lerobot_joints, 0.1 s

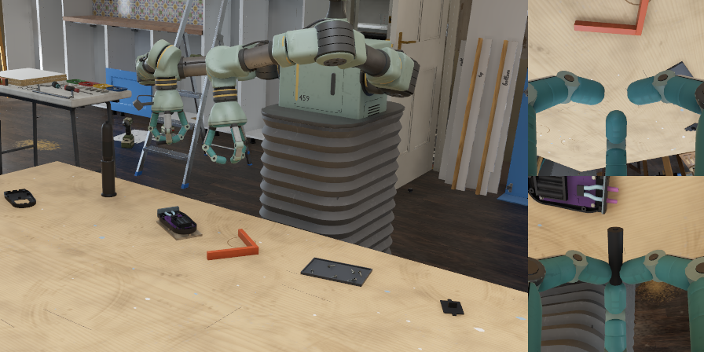R joints 74 61 -63 122 -131 122 -25, 415 -283 210, 4 11 -99, -74 -67 -11, 9, tips 0 -13 132, 11 6 132, -10 5 132. L joints 110 4 -110 89 -109 102 -130, 500 5 227, 10 22 -97, -99 -2 -11, 22, tips 0 19 133, 16 -10 133, -17 -9 133. Torso joints 352. Base. Camera 1771 1029 689, -77 -56 -29, -59 80 3
{"right_j1.pos": 74.1, "right_j2.pos": 60.9, "right_j3.pos": -62.7, "right_j4.pos": 122.0, "right_j5.pos": -130.7, "right_j6.pos": 122.2, "right_j7.pos": -25.1, "right_grip.pos": 6, "right_thumb_x.pos": 0.0, "right_thumb_y.pos": -12.7, "right_thumb_z.pos": 132.0, "right_index_x.pos": 10.8, "right_index_y.pos": 5.9, "right_index_z.pos": 132.3, "right_middle_x.pos": -10.5, "right_middle_y.pos": 5.4, "right_middle_z.pos": 132.3, "left_j1.pos": 109.6, "left_j2.pos": 4.0, "left_j3.pos": -109.9, "left_j4.pos": 88.8, "left_j5.pos": -109.1, "left_j6.pos": 101.6, "left_j7.pos": -129.9, "left_grip.pos": 15, "left_thumb_x.pos": 0.0, "left_thumb_y.pos": 18.8, "left_thumb_z.pos": 132.6, "left_index_x.pos": 16.0, "left_index_y.pos": -9.7, "left_index_z.pos": 133.0, "left_middle_x.pos": -16.6, "left_middle_y.pos": -9.3, "left_middle_z.pos": 132.5, "t1.pos": 351.6, "forward.pos": 0.0, "left.pos": 0.0, "turn_left.pos": 0.0}

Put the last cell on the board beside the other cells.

{"right_j1.pos": 67.0, "right_j2.pos": 55.6, "right_j3.pos": -58.7, "right_j4.pos": 119.2, "right_j5.pos": -135.1, "right_j6.pos": 119.8, "right_j7.pos": -1.5, "right_grip.pos": 0, "right_thumb_x.pos": 0.0, "right_thumb_y.pos": -10.0, "right_thumb_z.pos": 130.3, "right_index_x.pos": 8.7, "right_index_y.pos": 3.4, "right_index_z.pos": 130.3, "right_middle_x.pos": -10.2, "right_middle_y.pos": 4.5, "right_middle_z.pos": 132.3, "left_j1.pos": 109.6, "left_j2.pos": 4.0, "left_j3.pos": -109.9, "left_j4.pos": 88.8, "left_j5.pos": -109.0, "left_j6.pos": 101.7, "left_j7.pos": -129.9, "left_grip.pos": 15, "left_thumb_x.pos": 0.0, "left_thumb_y.pos": 18.8, "left_thumb_z.pos": 132.5, "left_index_x.pos": 16.1, "left_index_y.pos": -9.9, "left_index_z.pos": 133.0, "left_middle_x.pos": -16.6, "left_middle_y.pos": -9.4, "left_middle_z.pos": 132.5, "t1.pos": 351.6, "forward.pos": 0.0, "left.pos": 0.1, "turn_left.pos": 0.0}
